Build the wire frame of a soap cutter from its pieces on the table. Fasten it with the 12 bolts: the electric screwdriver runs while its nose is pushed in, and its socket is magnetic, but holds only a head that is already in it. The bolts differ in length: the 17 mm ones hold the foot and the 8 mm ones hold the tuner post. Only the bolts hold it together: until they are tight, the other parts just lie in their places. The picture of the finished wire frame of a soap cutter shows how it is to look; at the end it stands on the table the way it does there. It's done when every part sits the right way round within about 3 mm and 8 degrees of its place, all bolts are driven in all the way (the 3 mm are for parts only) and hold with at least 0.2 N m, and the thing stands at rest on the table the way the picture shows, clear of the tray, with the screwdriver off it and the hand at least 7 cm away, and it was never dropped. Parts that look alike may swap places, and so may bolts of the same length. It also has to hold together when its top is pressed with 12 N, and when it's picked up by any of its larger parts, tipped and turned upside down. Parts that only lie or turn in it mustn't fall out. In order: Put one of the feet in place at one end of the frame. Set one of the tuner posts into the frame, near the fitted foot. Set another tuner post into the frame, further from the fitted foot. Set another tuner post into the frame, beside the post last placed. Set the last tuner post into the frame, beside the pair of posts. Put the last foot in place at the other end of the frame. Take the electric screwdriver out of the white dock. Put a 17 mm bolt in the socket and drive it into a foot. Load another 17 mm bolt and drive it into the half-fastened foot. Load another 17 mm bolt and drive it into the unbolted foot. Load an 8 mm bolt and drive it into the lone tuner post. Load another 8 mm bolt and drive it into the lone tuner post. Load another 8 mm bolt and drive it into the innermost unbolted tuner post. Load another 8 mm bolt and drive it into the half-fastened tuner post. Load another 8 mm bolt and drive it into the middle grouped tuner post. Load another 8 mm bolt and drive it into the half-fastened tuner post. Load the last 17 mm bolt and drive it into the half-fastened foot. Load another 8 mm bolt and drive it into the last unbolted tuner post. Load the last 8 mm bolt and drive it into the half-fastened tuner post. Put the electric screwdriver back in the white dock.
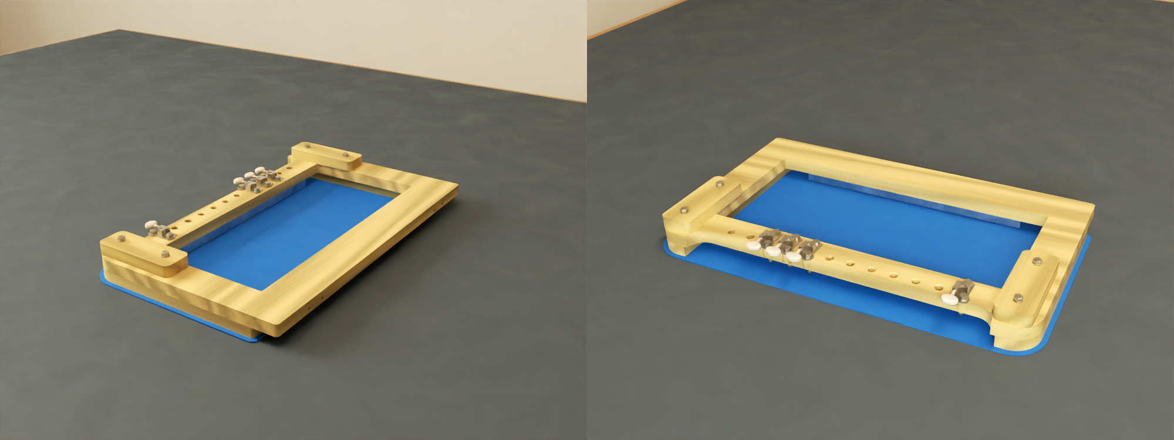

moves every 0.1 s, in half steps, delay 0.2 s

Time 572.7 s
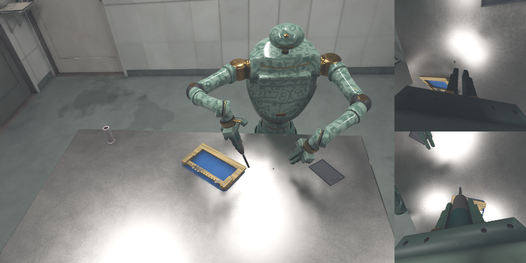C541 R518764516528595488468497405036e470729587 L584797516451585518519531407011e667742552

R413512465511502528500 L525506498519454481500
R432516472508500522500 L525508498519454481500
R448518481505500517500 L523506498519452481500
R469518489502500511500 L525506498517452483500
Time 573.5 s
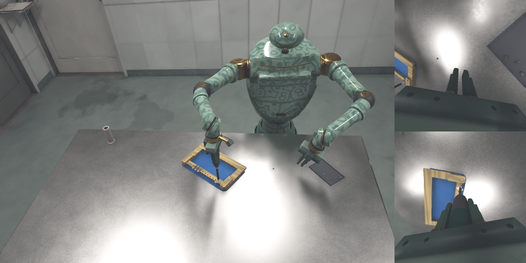C541 R492772505502600499468500405036e480723577 L595800515464592514581538456011e670738552

L525506498513450484500
L527506498513450484500
L527506496511450484500
L525506496509450485500
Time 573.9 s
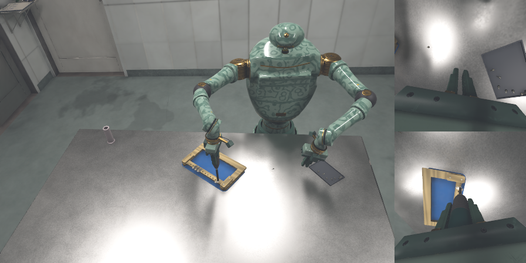C541 R492773505502600499468499405036e480723577 L600802514471595511595530493011e671736552

R499496504 L525506498509448485500
L525506498509448485500
L525506498509448485500
L525508498506448487500
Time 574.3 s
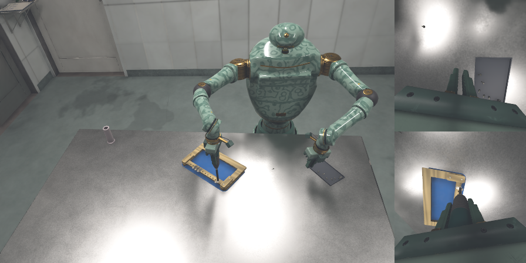C541 R492773505502600499468499405036e480723577 L606804513478597508593518532011e673735553

L527508496504448487500
L527506498504448487500
L527504498504448487500
L525506498502448488500
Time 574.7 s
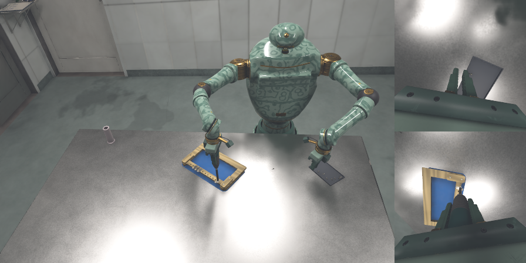C541 R491773505502600499468499405036e480723578 L611806512486599505574507566011e674735553

L525508496502446488500
L525508496502446488500
L525506498500448490500
L522506500498454489500
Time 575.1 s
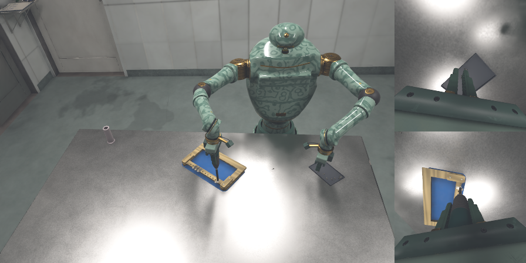C541 R491773505502600499468499405036e480723578 L617807511493600503543500590011e675735554

L518504499497460491500
L514502500499470494500
L510502500499480496500
L506500501498488498500
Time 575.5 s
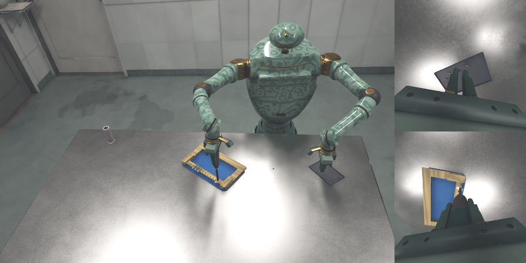C541 R491773505502600499468499405036e480723578 L621809511500600500511500599011e676735554

hold
L502498502
hold
hold
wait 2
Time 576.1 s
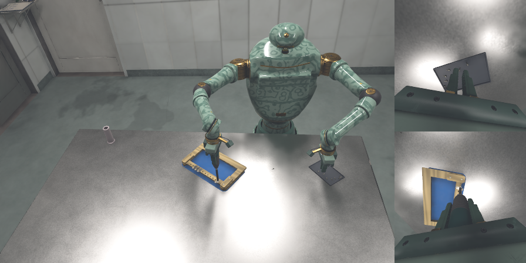C541 R491773505502600499468499405036e480723578 L622809511501600499503501600011e677736554

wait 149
L500494502
L500490500
L500482502
L497474504500500500503
L485470506500498500500
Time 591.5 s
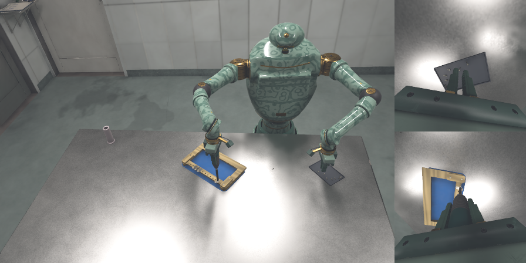C541 R491773505502600499468499405036e480723578 L622808511501600499503501600011e677735554

L468470509500496500495
L445476515500494500500
L426484520500492500500
L411492521500490500500
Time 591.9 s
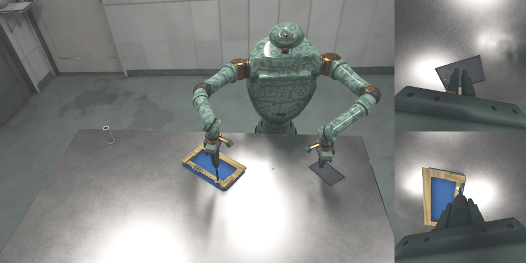C541 R491773505501600499468499405036e480723578 L617802512501600499501501600007e675732553

L399496523500488500500
L392498524500488500500
L390500526500488500500
L392500528500488502500
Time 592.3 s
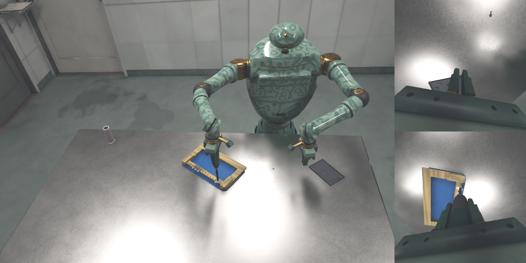C541 R491773505501600499468499405036e480723578 L597800516501600500493501600007e661732550

L394498527500488502500
L403502524500490502500
L413508524498490502500
L432518519498492500500
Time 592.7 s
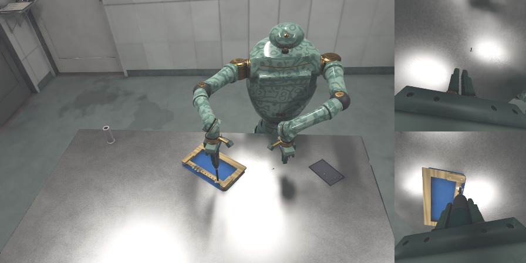C541 R491773505501600499468499405036e480723578 L574801522501600500484500599007e641734551

L451526512498494500500
R502496500 L470530507
L487528502
L498522500500500502500
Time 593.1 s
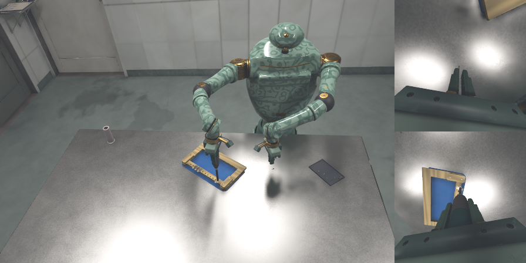C541 R491773505502600499468499405036e480723578 L560805525502600500479501598007e625738555

L500512502
L502504500
hold
hold
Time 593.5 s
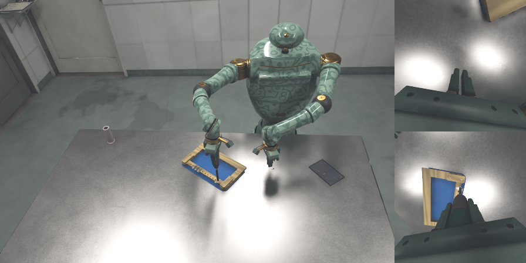C541 R492773505502600499468499405036e480723577 L559810525501600500479501598007e623741556

L500498502
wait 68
L502502500
L504508501500498500500
L506516501
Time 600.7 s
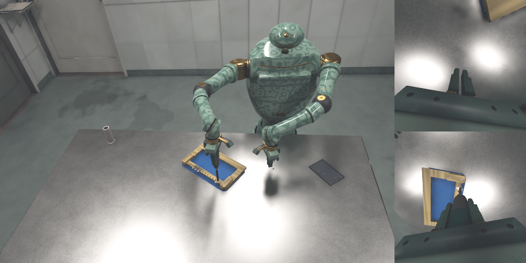C541 R492773505502600499468499405036e480723577 L559810525501600500479501598007e623741556

L508520501500498500500
L508522499500496500500
L508524499
L506522501
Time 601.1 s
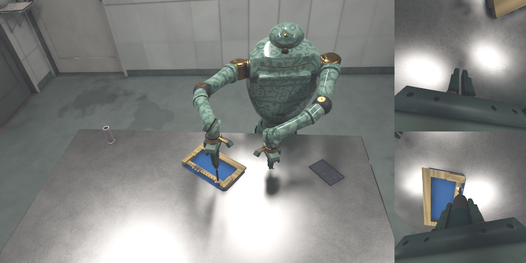C541 R492773505502600499468499405036e480723577 L560814525501600500477500597007e623743556

L502514500
L500508500
L500504502
L500502502
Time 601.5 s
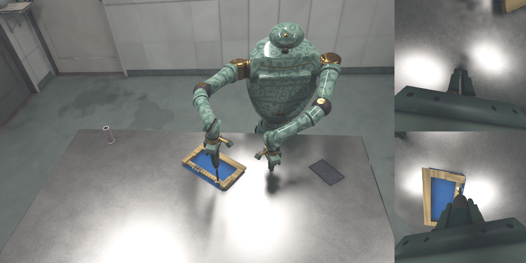C541 R492773505502600499468499405036e480723577 L561818525501600500476500597007e623746556

hold
L502500502
hold
hold
hold
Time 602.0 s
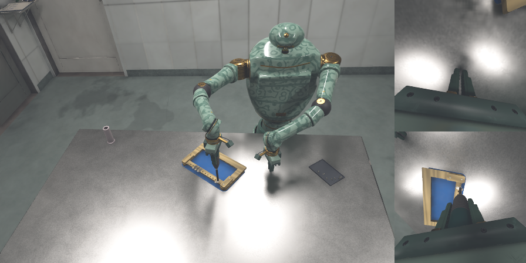C541 R491773505502600499468499405036e480723577 L561818525501600500477500597007e623746557

hold
hold
L502500502500500500497
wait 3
L502500502500500500497
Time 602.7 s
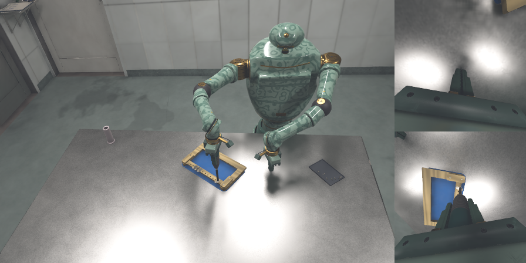C541 R492773505502600499468499405036e480723577 L561818525501600500476500597002e623746556

hold
hold
L502500500500500500504
hold
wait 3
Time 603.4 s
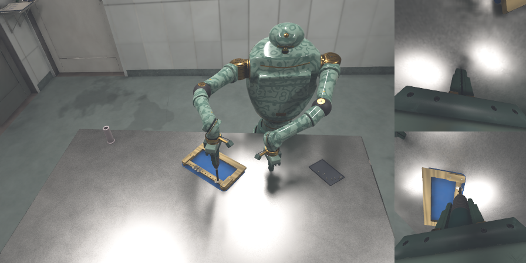C541 R491773505502600499468499405036e480723577 L561818525501600500476500597002e623746556

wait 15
L500498502
R500492502 L500492502
R500486502 L498482502
R502480502 L500470502
R506476501 L502460502498502500500
R510472500500500498500 L502454498498506502500
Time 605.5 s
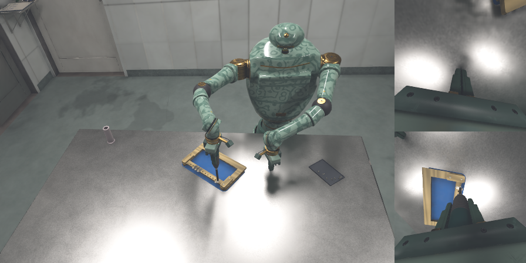C541 R491772505502600499468499405036e480723577 L561817525501600500476500597002e624745556

R523472498501500494500 L503456494499514504500
R542474493500502490500 L505464493499522504500
R564478484499504484500 L506474489497532508500
R585482480500504478500 L506486487494542509500
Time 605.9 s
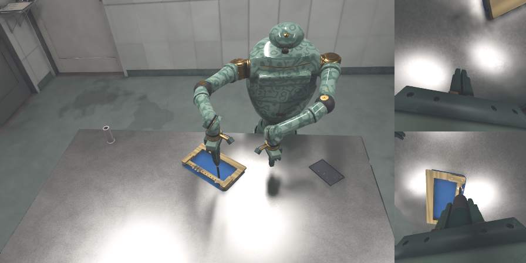C541 R494767505504600499468501405036e482720577 L561808524499600499482501598002e626740554

R599484478500504474500 L509492485492548509500
R609484478499504469500 L509494485492550511500
R613482479499506469500 L509494483490550510500
R615482479499506469500 L509496483488550510500
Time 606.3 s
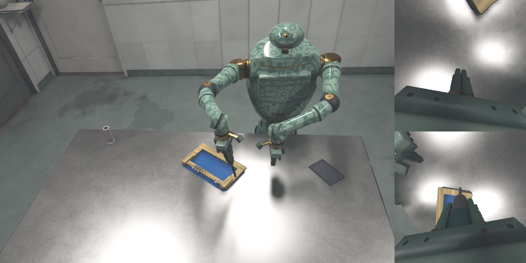C541 R511764501519598499466506406036e488721572 L563805521493600496511504599002e631738553

R611484478501506470500 L509496483488550510500
R605488479501504472500 L509498483486550510500
R590494483500504476500 L509498483485550508500
R573502488501504482500 L509496483485548508500
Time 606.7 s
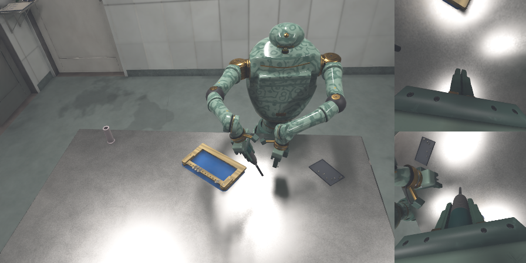C541 R535761496541591499464515408036e497724566 L565804517484598493547514587002e638738551

R552508493500502488500 L509496483485548508500
R531510495 L509496483483548507500
R514508498499500496500 L509498483481548507500
R508504503 L509496483481548507500
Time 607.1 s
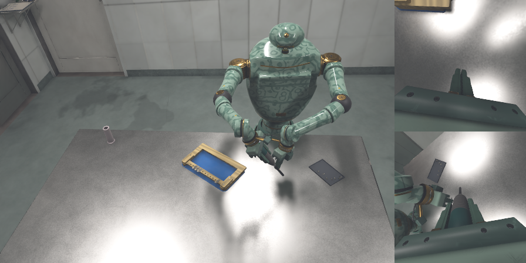C541 R552762493553585499465520409036e505728563 L566804513475596490574526562002e644739550

R504502503 L507496485479548506500
R500500502 L509496483477548506500
L509496483477548506500
L509496483477546504500
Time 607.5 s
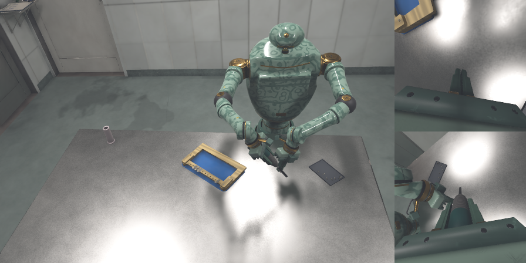C541 R554764492554584498465521409036e505729562 L568803509466593487589536527002e649740550

L507496485475544504500
L509494483473544504500
L509494483473546504500
L509496483471544503500
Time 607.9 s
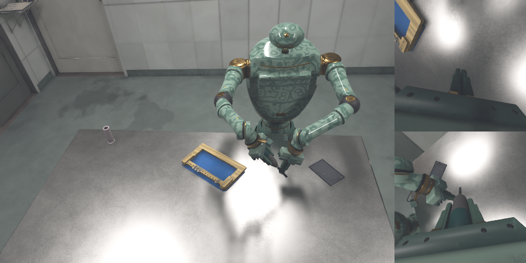C541 R554764492554584498465521409036e505730562 L570803505458590484591540488002e654741550

L507496483471544505500
L509494483469544503500
L511494484469542503500
L509494483467540503500
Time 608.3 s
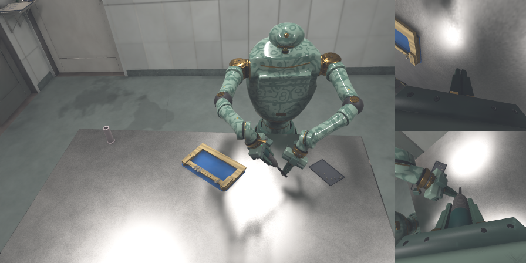C541 R554764492554584498465521409036e505730562 L571802501450585482579536451002e658743551

L509494483465540502500
L509494483465540500500
L509494485465540500500
L509496485465538500500
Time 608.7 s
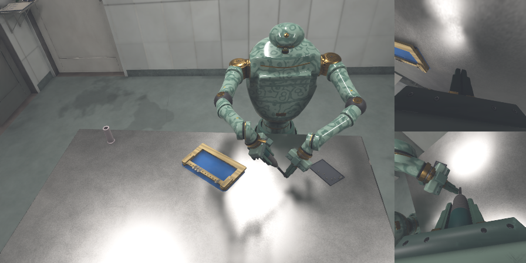C541 R554764492554584498465521409036e505730563 L573801497443579478559521422002e662745552

L509496485467534501500
L508496487471530501500
L506496491478522500500
L503496492484514501500
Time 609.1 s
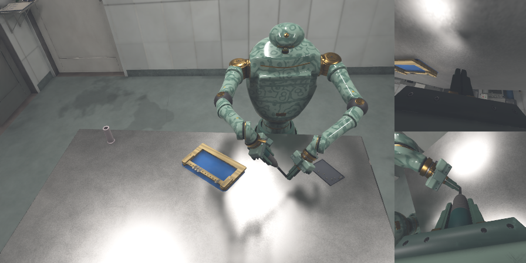C541 R554764492554584498465521409036e505730562 L575800494437574476534499406002e665748553

L503496496490508500500
hold
hold
hold
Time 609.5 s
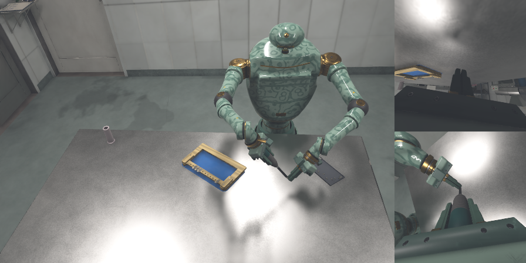C541 R554764492554584498465521409036e505730562 L576800492434571475522487403002e666750553

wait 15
R502496502
R504500503
R504504501
R504504501
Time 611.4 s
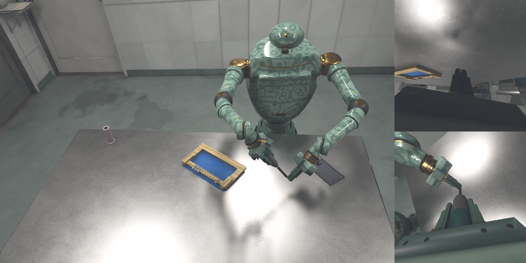C541 R554764492554584498465521409036e505730562 L576800492434571475522487403002e666749553

R504502503
R504500503
R502500502
R502500502
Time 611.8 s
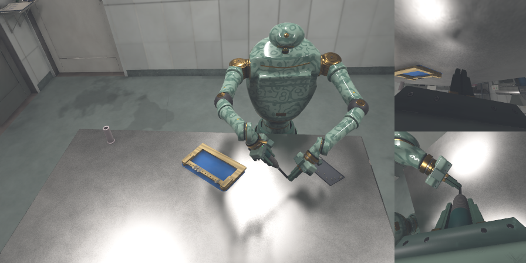C541 R555766492554584498465521409036e506730562 L576800492434571475522487403002e666749553

R502500502
hold
R502500502
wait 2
L498494502
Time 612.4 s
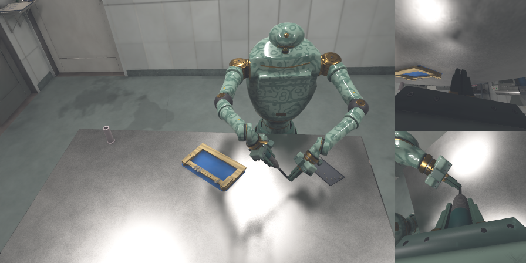C541 R555766492554584498465521409036e506731562 L576800492434571475522487403002e666749553

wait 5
Re500492500
hold
R502498502
hold
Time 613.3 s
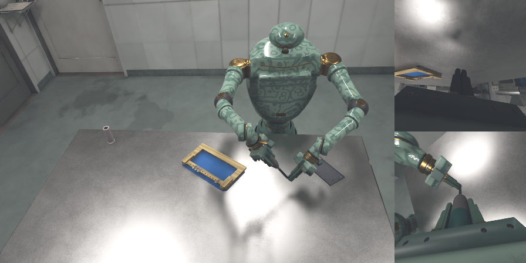C541 R555766492554584498465521409036e505730562 L576800492434571475522487403002e666749553

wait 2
R502498502500502500500
R502500502508512499500
R499500504516524501500
R499500504518530499500
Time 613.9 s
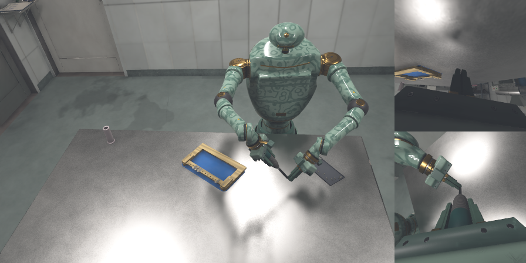C541 R555766492554584498465521409036e505730563 L576800492434571475522487403002e666749553

R502500502520532499500
R502498502520534499500
R502496502520534501500
R500498502520532499500
